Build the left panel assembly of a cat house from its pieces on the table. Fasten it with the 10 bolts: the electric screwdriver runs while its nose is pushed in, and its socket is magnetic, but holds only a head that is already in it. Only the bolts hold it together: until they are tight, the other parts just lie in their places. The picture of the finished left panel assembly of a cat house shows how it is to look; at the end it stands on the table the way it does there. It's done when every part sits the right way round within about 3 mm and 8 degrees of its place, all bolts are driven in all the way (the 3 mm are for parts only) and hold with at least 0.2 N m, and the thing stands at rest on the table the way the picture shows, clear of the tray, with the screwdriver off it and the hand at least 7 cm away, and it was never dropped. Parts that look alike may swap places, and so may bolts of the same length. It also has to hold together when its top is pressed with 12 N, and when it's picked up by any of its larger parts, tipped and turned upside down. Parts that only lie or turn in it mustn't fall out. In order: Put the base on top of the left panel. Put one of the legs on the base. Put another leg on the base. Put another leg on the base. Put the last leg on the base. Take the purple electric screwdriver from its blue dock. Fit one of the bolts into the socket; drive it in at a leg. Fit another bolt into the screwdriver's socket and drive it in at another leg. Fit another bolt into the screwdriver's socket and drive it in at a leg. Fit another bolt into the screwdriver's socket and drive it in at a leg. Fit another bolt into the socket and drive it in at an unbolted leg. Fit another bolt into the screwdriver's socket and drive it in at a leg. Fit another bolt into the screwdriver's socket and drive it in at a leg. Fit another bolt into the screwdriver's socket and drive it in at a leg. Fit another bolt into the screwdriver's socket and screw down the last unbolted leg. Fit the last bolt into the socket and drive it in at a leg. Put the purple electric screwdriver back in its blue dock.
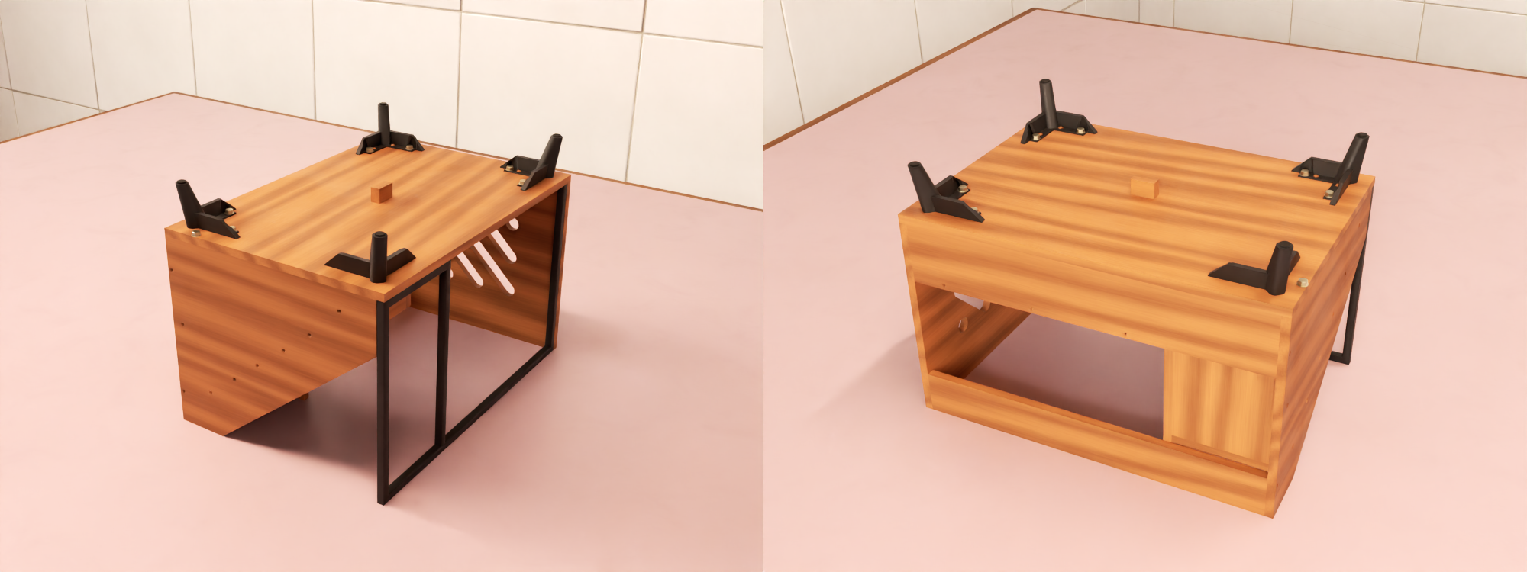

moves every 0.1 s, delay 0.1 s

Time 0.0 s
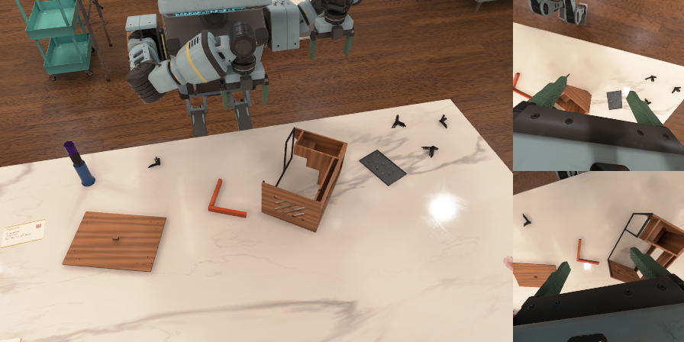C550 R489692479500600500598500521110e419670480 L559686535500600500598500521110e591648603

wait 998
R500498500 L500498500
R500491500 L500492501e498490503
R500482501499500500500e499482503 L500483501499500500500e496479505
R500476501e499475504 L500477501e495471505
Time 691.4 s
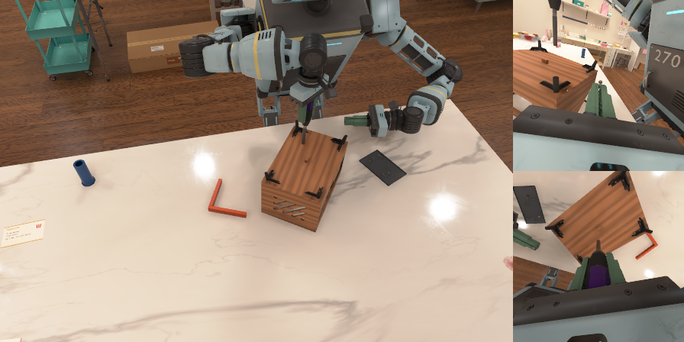C550 R536690464501600500430500428029e459648477 L572722494400507507507500600003e674718552

R541497532
R540497532
R540497533
R540497533e539488504
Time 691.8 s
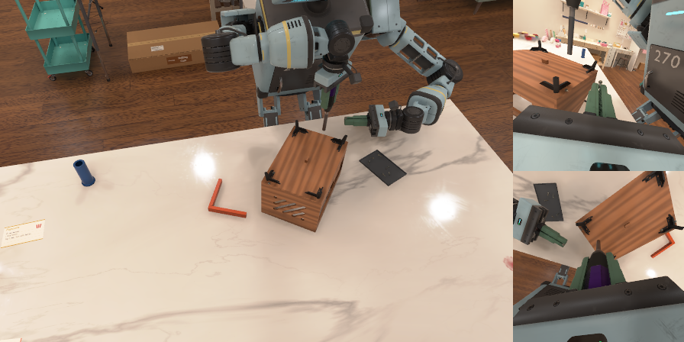C550 R553689478501600500430500428029e474643476 L572722494400507507507500600003e674719552

R538498532
R533499528
R526501522
R518504515
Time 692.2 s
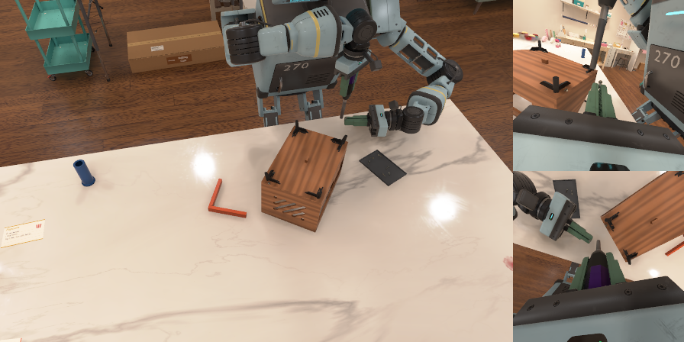C550 R570689492501600500430500428029e494639479 L572722494400507507507500600003e674719552

R510505507
R504504502
hold
hold
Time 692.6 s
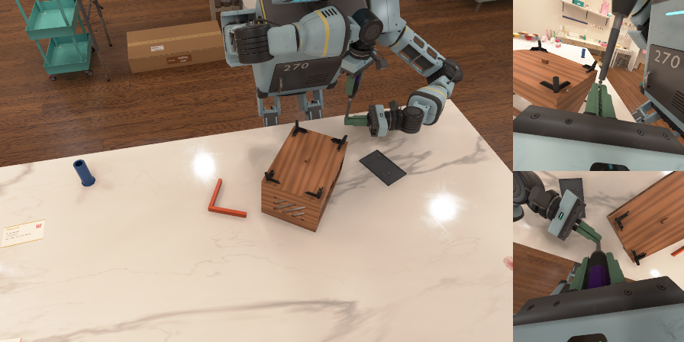C550 R573690494501600500430501428029e496639479 L572722494400507507507500600003e674719552

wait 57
R499501501
R499502500
R499503500
R499504500
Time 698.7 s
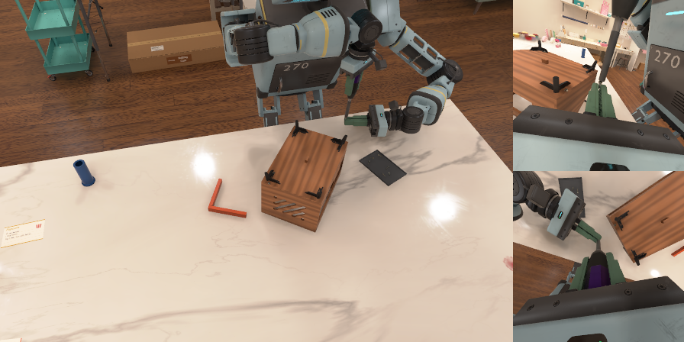C550 R572691494501600500430501428029e496640479 L572722494400507507507500600003e674719552

R499504500
R499505500
R500506500
R500505500
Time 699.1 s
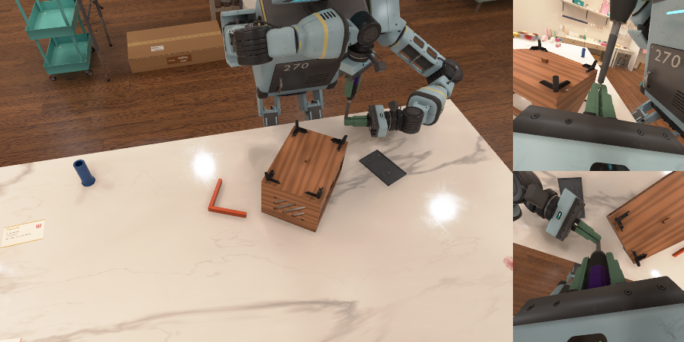C550 R572693494501600500430501428029e496640478 L572722494400507507507500600003e674719552

R500505500
R500505500
hold
hold
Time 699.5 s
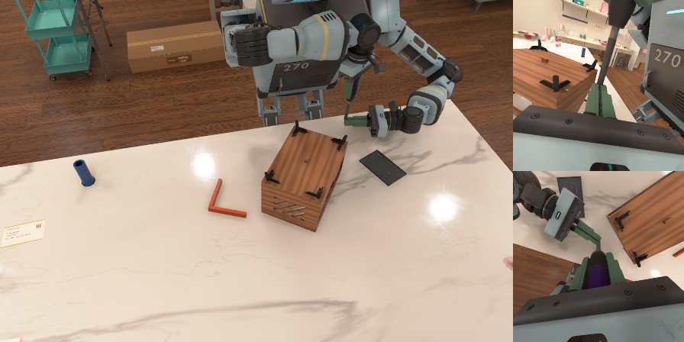C550 R572694494501600500430501428029e496641478 L572722494400508507507500600003e674719552

hold
hold
hold
R500502500
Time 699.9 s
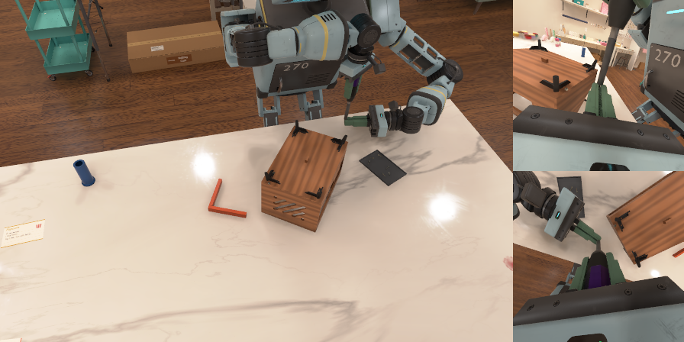C550 R572694494501600500430501428029e496641478 L572722494401508507507500600003e674718552

R500500500 L500498500
R500498500
R500498501
R500498501
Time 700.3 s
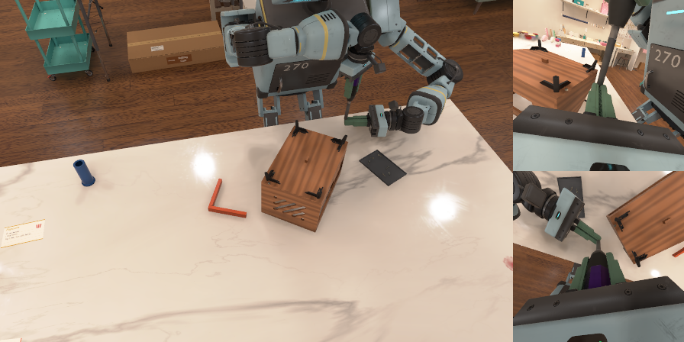C550 R572693494501600500430501428029e496641478 L572722494400507507507500600002e674718552

hold
hold
hold
hold
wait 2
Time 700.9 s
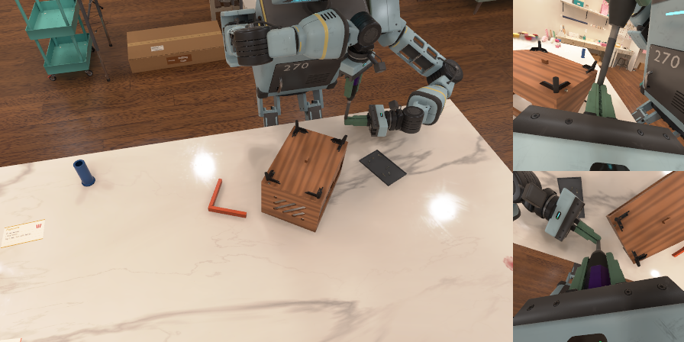C550 R572693494501600500430501428029e496640478 L572722494400507507507500600002e674719552

hold
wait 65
L500500500500500500507
hold
hold
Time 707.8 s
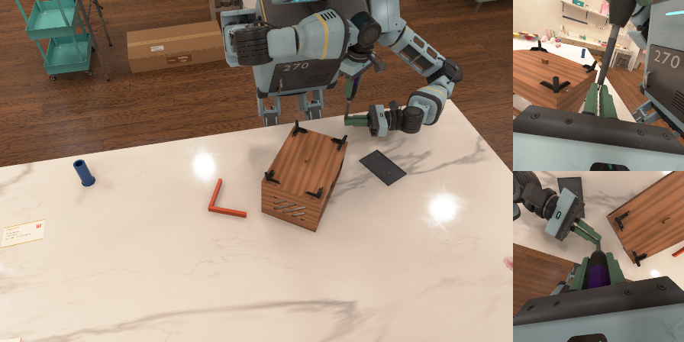C550 R572693494501600500430501428029e496640478 L572722494400507507507500600008e674719552

R499498500 L502500500
R499496500 L505499500
R499494499 L509500499497500499500
R498493498 L512502498492501498500
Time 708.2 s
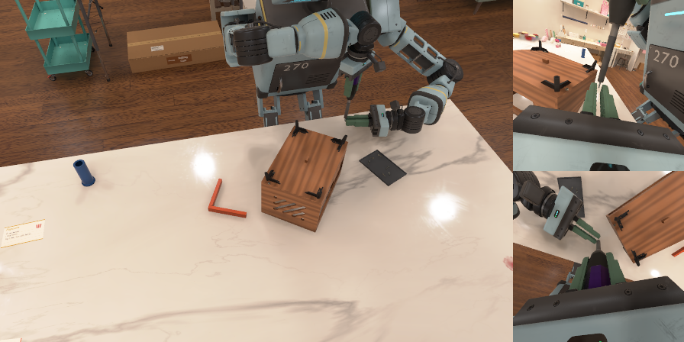C550 R572692494501600500430501428029e496640478 L574722494400508507507501600008e675718553

R493493493 L515505498484502497505
R486493487 L515507498476504495500
R478496479 L513510497468506492500
R470499473 L511512496462508491497e502495498
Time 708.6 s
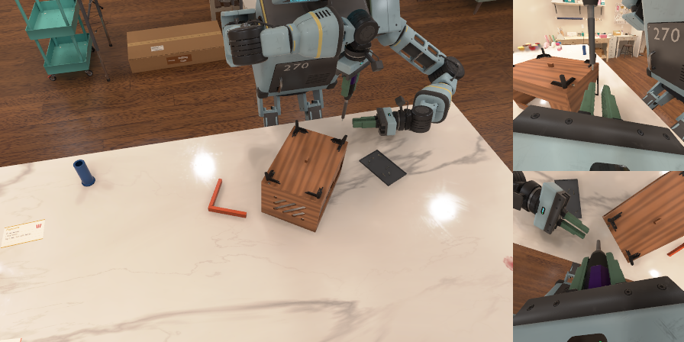C550 R566689489501600500430501428029e489640477 L580725493402518508513534593013e676717554

R465500468 L511513495459510490500
R464499465e463505498 L511513495459512490500
R464499464 L510513495460514490500
R463500465 L510513494460516490500
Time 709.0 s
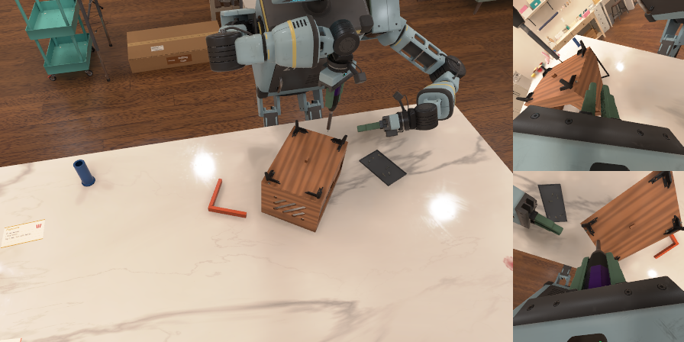C550 R551689474501600500430501428029e474643476 L585730491407537508535577554010e676716553

R463501465 L510513494461518490500
R464499465 L511512495462520490500
R464499465 L511512495463522489500
R464500463 L512512495464523489500
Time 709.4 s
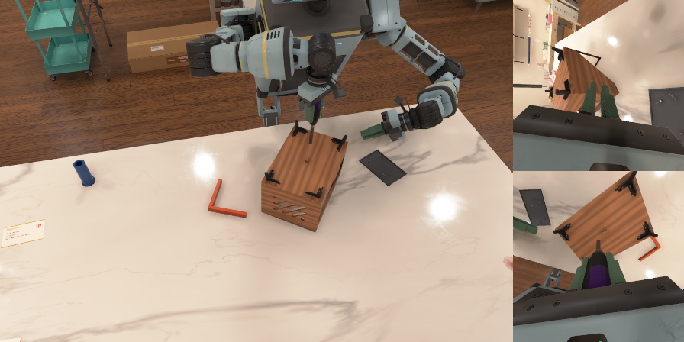C550 R535689458501600500430501428029e461648476 L590736488417555507555583492010e675716550

R464502462 L513512495465525490500
R464503464e482506504 L513512495467527490500e501495494
R467504467 L513512495468528489500
R472503470 L513512495469530489500
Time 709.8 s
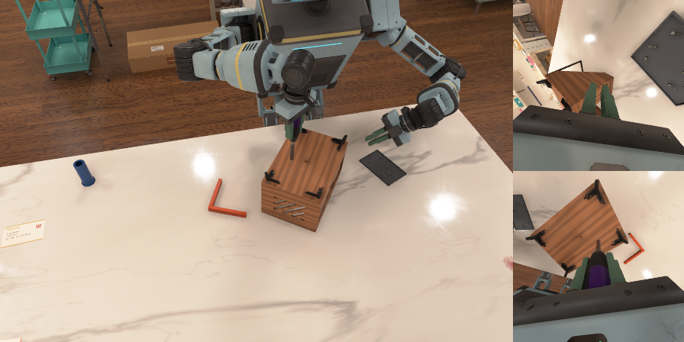C550 R520691442501600500430501428029e453652478 L595741486430571506550556434010e674714548

R479506476 L513512495471532489500
R485508483 L514512494473533489500
R492509491 L513512495474534489500
R498507496 L513512496476536489500
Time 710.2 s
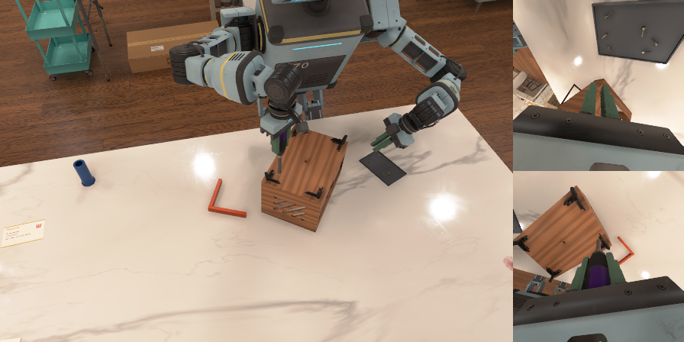C550 R513694435501600500430501428029e451654478 L600746484443582505520520404010e674714545

R501504499 L513511496478537489500
L513511495479537488500
R500500501 L513511495481538488500
L513510495483540488500
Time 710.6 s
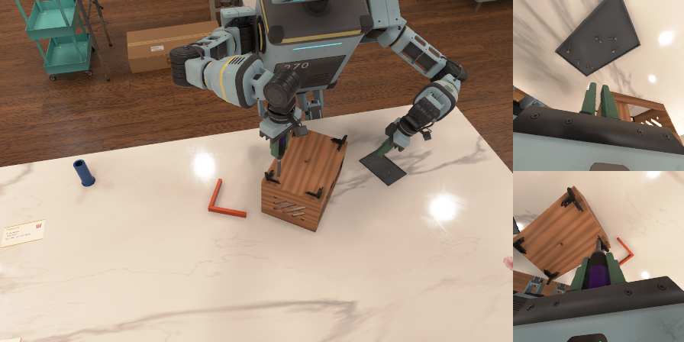C550 R513696434501600500430501428029e451655478 L607751482463593503460487409010e672713541

L514511495485541488500e499493491
L514511495488540488500
L514510494490541488500
L513509494491542488500
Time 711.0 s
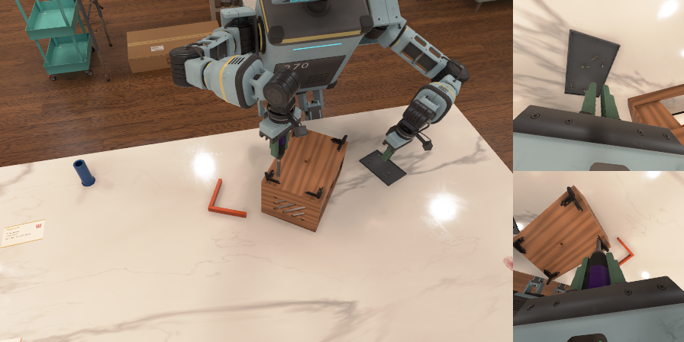C550 R513696434501600500430501428029e450655478 L612755480479598502417484446010e672711539

L512509494493539489500
L511508495495535490500
L508507497497527492500
L505504497498518495500
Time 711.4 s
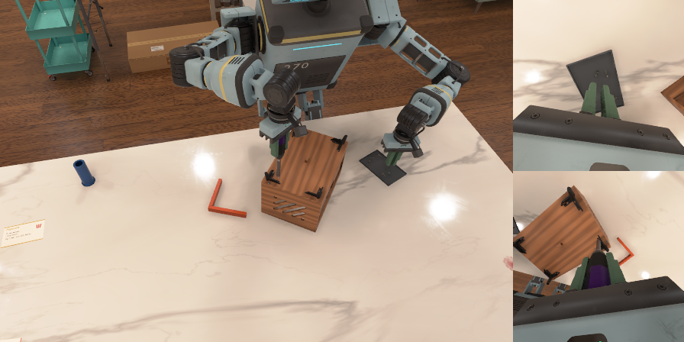C550 R513696434501600500430501428029e450655478 L617759477497600500400497503010e670709535

L503502498499510497500
hold
hold
R500499500
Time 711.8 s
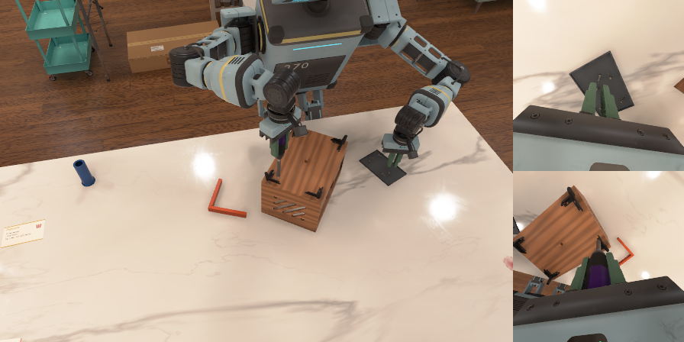C550 R513696434501600500430501428029e450655478 L618760477500600499401500512010e670709534

hold
hold
hold
hold
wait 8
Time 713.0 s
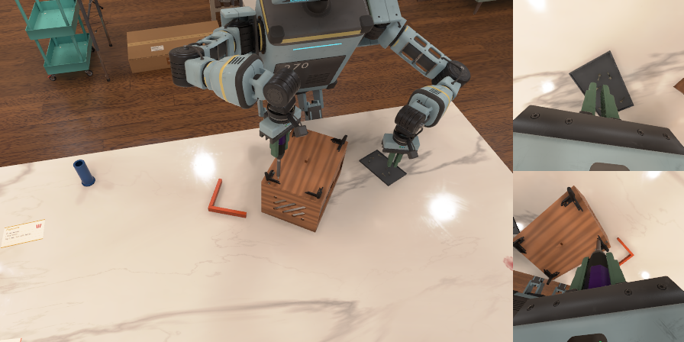C550 R513696434501600500430501428029e450655478 L618760477500600499401500512010e670709534

hold
hold
hold
hold
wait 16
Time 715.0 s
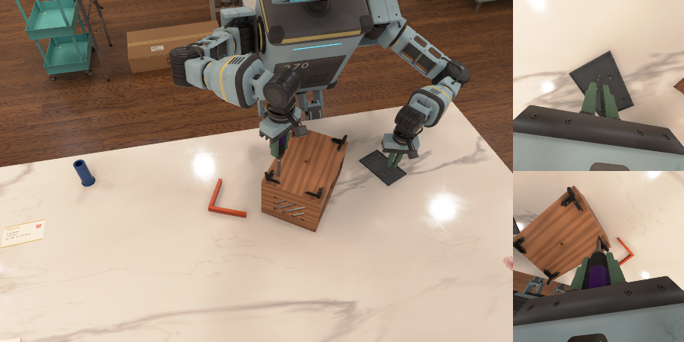C550 R513696434501600500430501428029e450655478 L618760477500600499401500512010e670709534

hold
hold
hold
hold
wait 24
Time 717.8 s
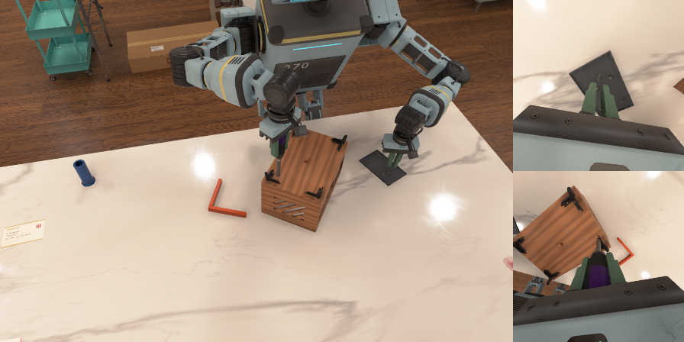C550 R513696434501600500430501428029e450655478 L618760477500600499401500512010e670709534

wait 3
R500500500
R500502501
R500504501
R499506501
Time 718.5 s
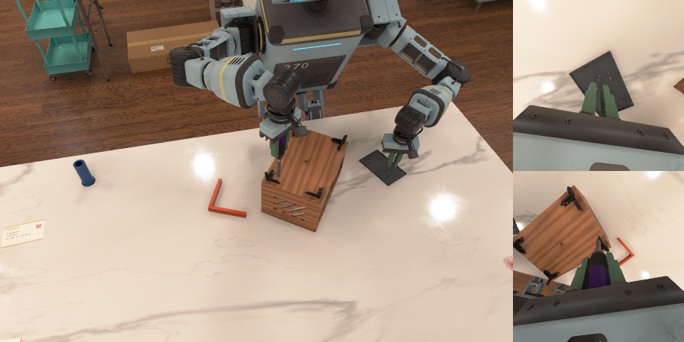C550 R513697435501600500430501428029e450656478 L618760477500600499401500512010e670709534

R499506501
R499506500
R499505500
R500503501
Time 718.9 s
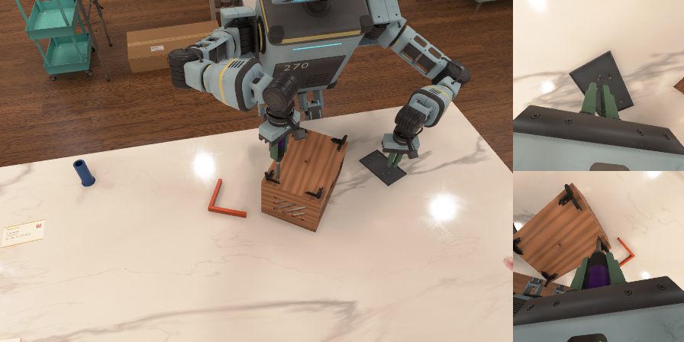C550 R513700435501600500430501428029e449657478 L618760477500600499401500512010e670709534

R500502501
hold
R500502500
hold
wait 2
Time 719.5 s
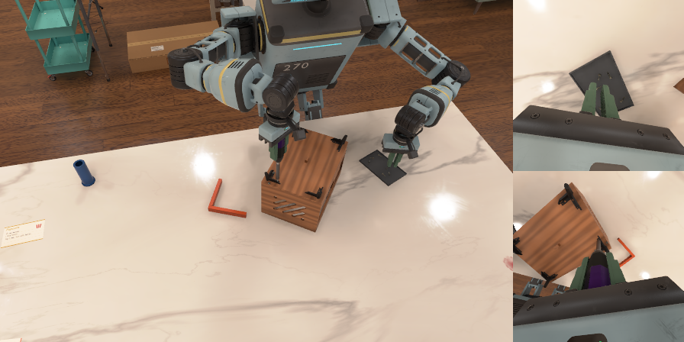C550 R513700435501600500430500428029e449657478 L618760477500600499401500512010e670709534

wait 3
R500501500
R501500500
hold
R501499499
R501500499
R501500499
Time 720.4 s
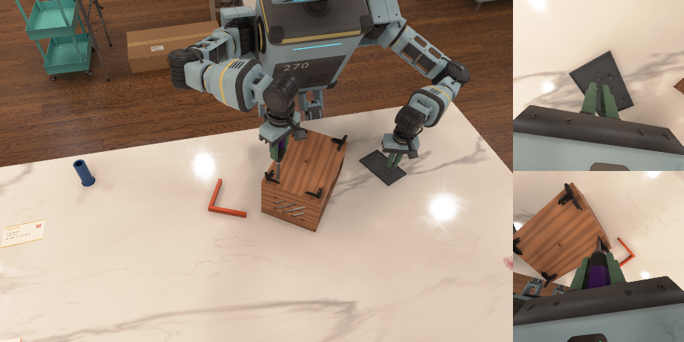C550 R513700435501600500430501428029e450657477 L618760477500600499401500512010e670709534

R501500500
R501501500
hold
hold
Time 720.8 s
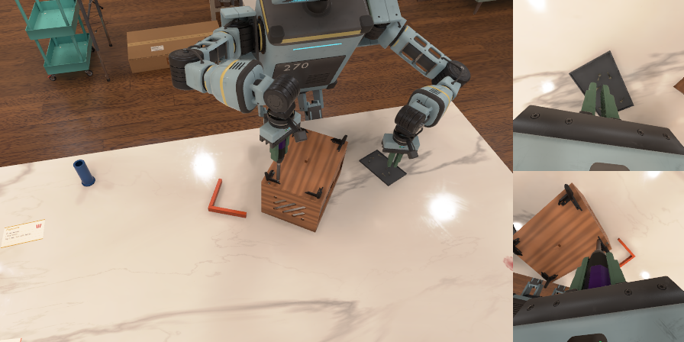C550 R513700435501600500430500428029e450657477 L618760477500600499401500512010e670709534

hold
hold
hold
hold
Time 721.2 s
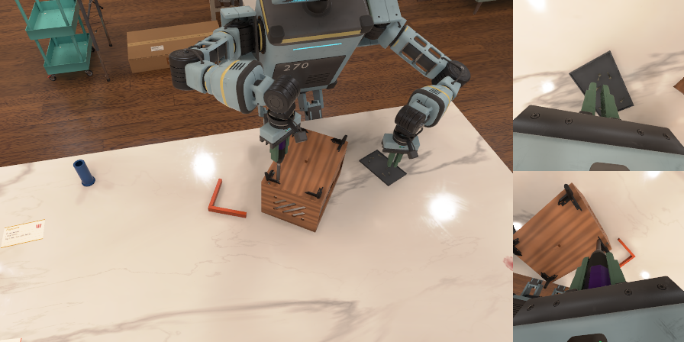C550 R513701435501600500430500428029e450657477 L618760477500600499401500512010e670709534

hold
hold
hold
R500501500
R500503500
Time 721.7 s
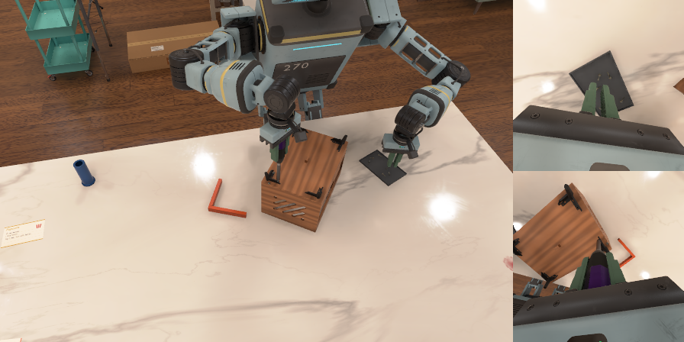C550 R513700435501600500430500428029e450658477 L618760477500600499401500512010e670709534

R500505500
R500505500
R500504500
hold
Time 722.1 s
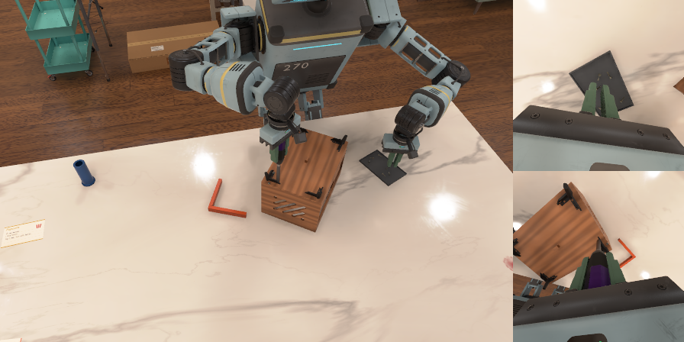C550 R513702435501600500430500428029e450658477 L618760477500600499401500512010e670708534

hold
hold
Re499506499
R500504500
R500505500
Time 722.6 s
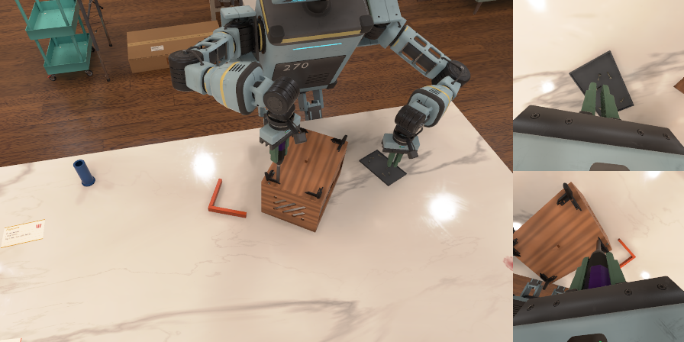C550 R513702435501600500430500428029e450659477 L618760477500600499401500512010e670709534

R500505500
hold
hold
R501505500
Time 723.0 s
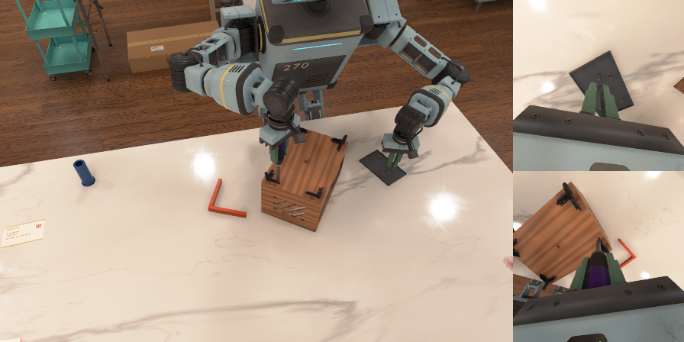C550 R513702435501600500430500428029e449660477 L618760477500600499401500512010e670709534

hold
hold
R500505500
hold
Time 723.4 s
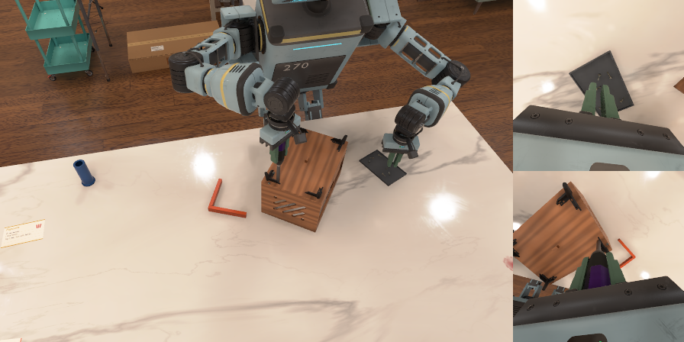C550 R513702435500600500430500428029e450660477 L618760477500600499401500512010e670709534

hold
R500505499
hold
R500505500
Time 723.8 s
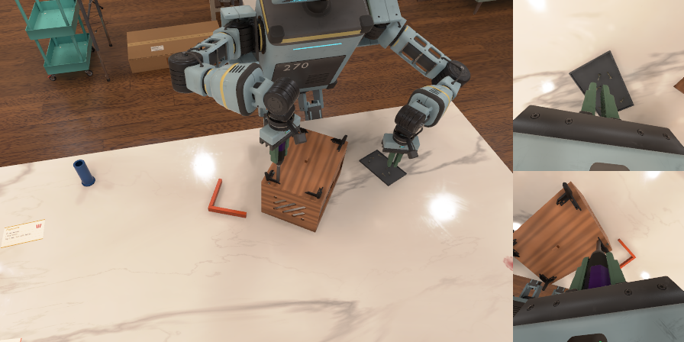C550 R513703435501600500430500428029e449660477 L618760477500600499401500512010e670709534

R500506500
hold
hold
hold
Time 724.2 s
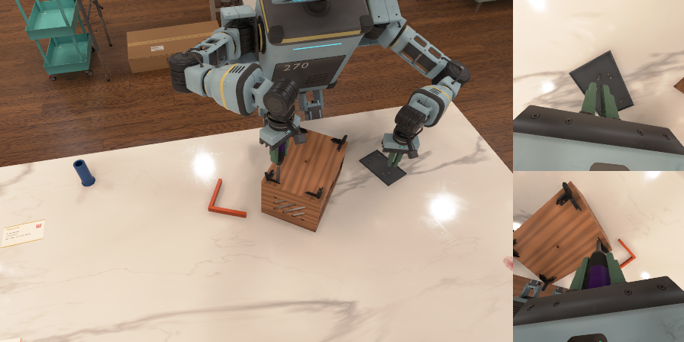C550 R513703435501600500430500428029e449660477 L618760477500600499401500512010e670709534

hold
hold
hold
R500506500
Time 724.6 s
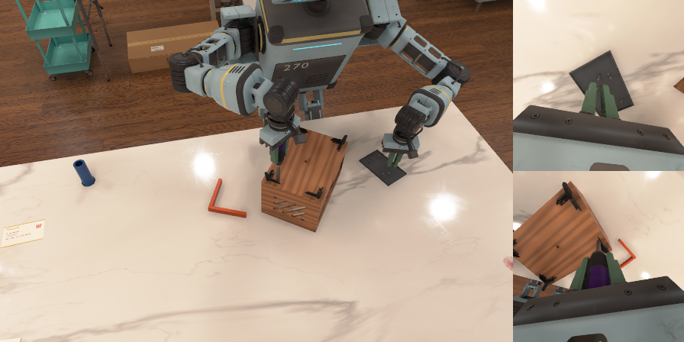C550 R513703435501600500430500428029e449660477 L618760477500600499401500512010e670709534

hold
hold
hold
hold
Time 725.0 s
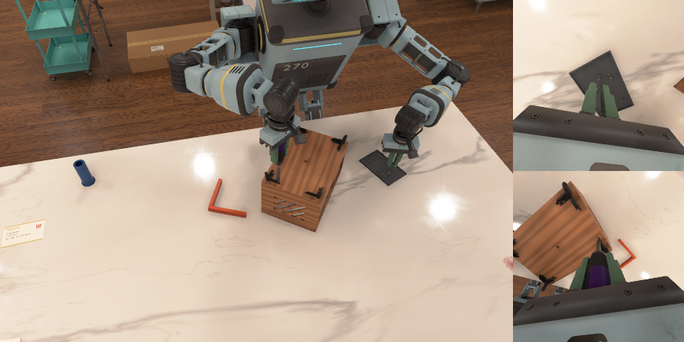C550 R513703435501600499430500428029e449660477 L618760477500600499401500512010e670709534

hold
hold
R500506499
hold
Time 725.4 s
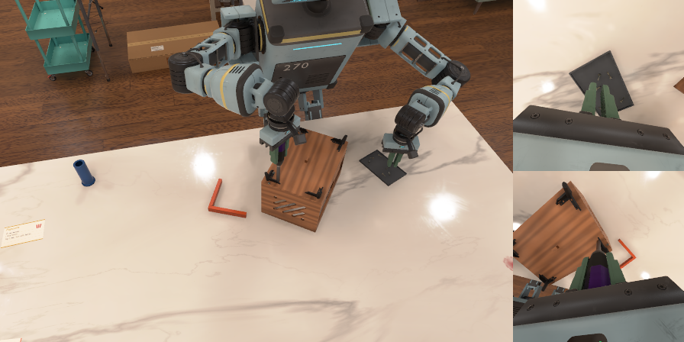C550 R513703435501600499430500428029e449660477 L618760477500600499401500512010e670709534

hold
R500505500
hold
hold
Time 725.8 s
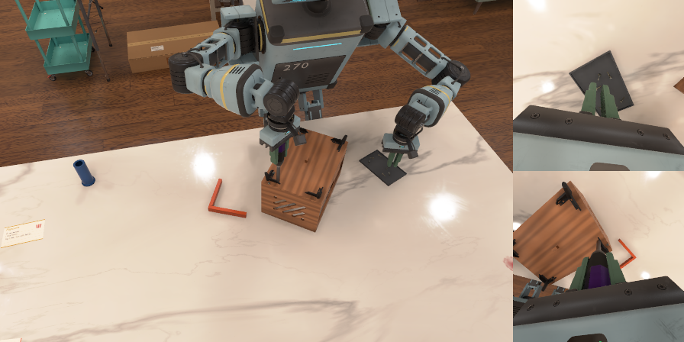C550 R513703435501600500430500428029e449660477 L618760477500600499401500512010e670709534

R500506500
hold
hold
hold
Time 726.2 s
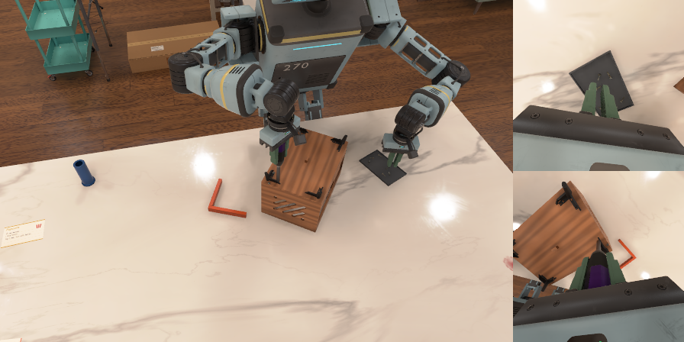C550 R513704435501600499430500428029e449660477 L618760477500600499401500512010e670709534

hold
hold
L500502500
R500506499 L500504500
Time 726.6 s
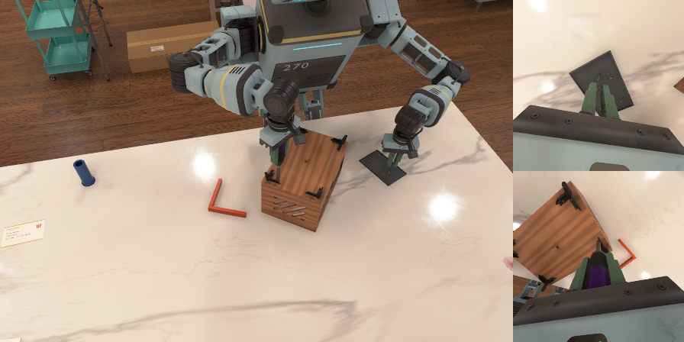C550 R513704435501600499430500428029e449660477 L618760477500600499401500512010e670709534

L501508500500501500503
L501512500500502500500
L501515499500502500497
L500515498
